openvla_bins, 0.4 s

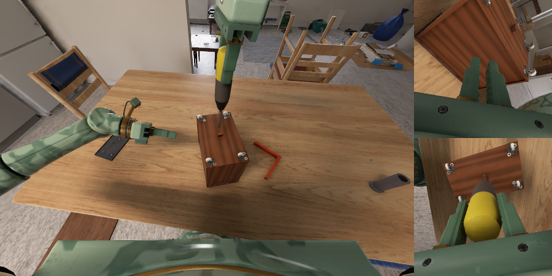R 36 -141 292, -9 60 80, -13 -80 58, 37. L -121 -12 483, 93 16 33, 30 16 -94, 10. Base. Head 0 54. Camera 563, 0 -59 -81

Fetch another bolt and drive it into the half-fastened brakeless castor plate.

128 128 128 128 127 129 0 89 133 143 55 83 116 24 128 128 128 128 128
